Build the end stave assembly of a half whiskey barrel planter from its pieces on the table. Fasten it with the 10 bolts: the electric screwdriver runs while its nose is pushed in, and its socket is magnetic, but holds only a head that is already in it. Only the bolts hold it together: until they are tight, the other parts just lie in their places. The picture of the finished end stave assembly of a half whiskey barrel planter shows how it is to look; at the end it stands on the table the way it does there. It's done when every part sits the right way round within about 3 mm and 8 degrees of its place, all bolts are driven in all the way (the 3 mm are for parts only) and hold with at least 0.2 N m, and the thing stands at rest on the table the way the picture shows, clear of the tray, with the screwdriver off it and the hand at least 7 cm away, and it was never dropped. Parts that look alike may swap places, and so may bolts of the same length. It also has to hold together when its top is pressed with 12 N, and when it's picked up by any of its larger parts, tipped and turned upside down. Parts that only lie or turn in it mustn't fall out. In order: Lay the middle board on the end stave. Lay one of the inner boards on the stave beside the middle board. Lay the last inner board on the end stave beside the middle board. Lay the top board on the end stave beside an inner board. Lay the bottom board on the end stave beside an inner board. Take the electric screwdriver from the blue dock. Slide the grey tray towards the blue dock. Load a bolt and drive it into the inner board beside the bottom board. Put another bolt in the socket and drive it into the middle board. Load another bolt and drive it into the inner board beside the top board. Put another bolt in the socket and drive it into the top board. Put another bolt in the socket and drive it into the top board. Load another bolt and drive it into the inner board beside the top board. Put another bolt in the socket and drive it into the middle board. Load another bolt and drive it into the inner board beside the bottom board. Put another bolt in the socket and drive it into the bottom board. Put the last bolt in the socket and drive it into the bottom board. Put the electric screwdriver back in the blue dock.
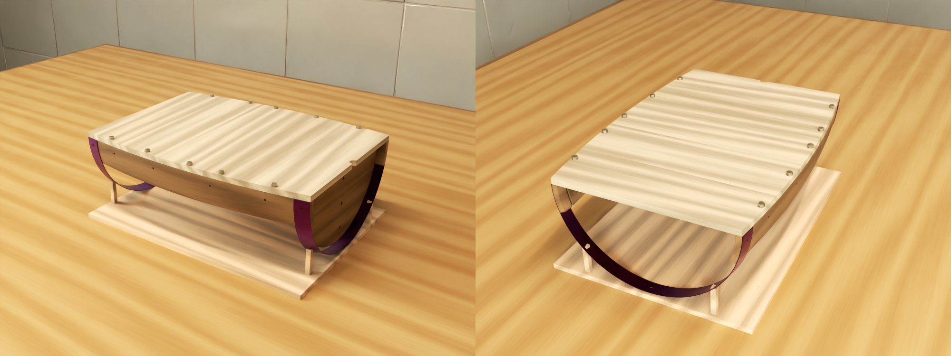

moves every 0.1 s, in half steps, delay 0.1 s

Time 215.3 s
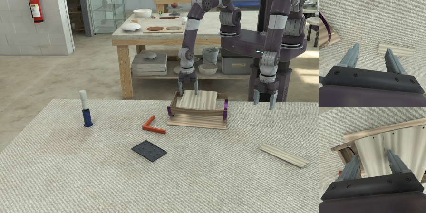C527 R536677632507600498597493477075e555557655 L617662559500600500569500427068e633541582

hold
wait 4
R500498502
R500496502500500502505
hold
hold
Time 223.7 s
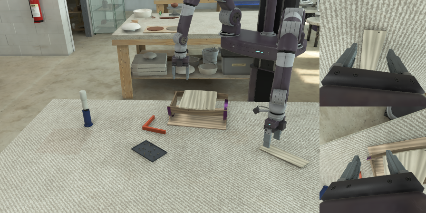C527 R526662656500600500597500477067e553543672 L621695532500600501574500567078e636577563

L500514500
L502524500
L502532501500498498500
L502530501
L502522501498500500500
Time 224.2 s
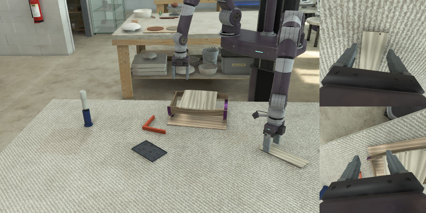C527 R526662656500600500597500477067e553543672 L621701531501600501574499568078e635583563

L502512501
L500506502
hold
hold
hold
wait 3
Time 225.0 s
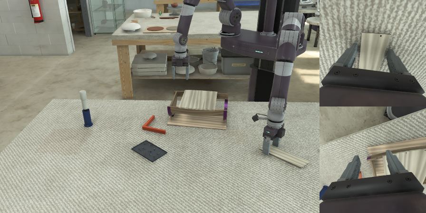C527 R526662656500600500597500477067e553543672 L621704531500600500574499567078e635586563

hold
L500498502500500500460
L500498502500500500460
L500498502500500500460
L500498502500500500490
L502496501500500500490
L502486501500502500490
L500474502500506500500
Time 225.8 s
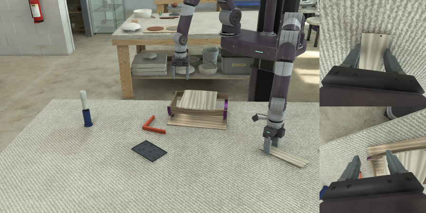C527 R526662656500600500597500477067e553543672 L621704531501600500574499567061e635586563

L496458507500522500500
L489446515500540500500
L485444522500558500500
L484448527502570500500
L480452528502574500500
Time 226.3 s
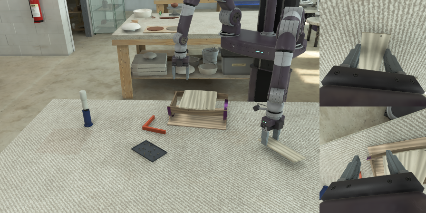C527 R526662656500600500597500477067e553543672 L619693534500600500590500543061e634574565

L477456530502574500500
L475458533500576500500
L476460535500576500500
L474462537502576500500
L473462540502576500500
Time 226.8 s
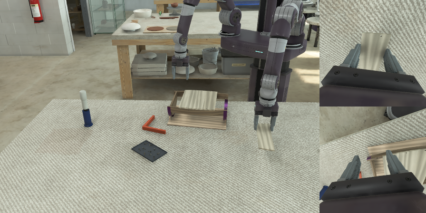C527 R526663656500600500597500477067e553543672 L612681542500600500596500472061e630562571

L471464540500574500500
L471466540500574500500
L471468540500574500500
L471472540500574500500
L471474540500576500500
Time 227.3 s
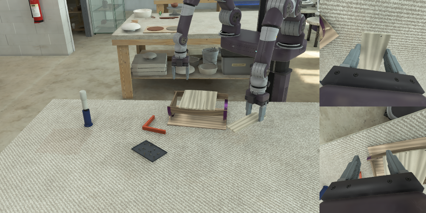C527 R526663656500600500597500477067e553543672 L604672553500600500552500415061e625553579

L469474541502574500500
L467474541502574500500
L469476542500574500500
L470478544500576500500
L468482545500574500500
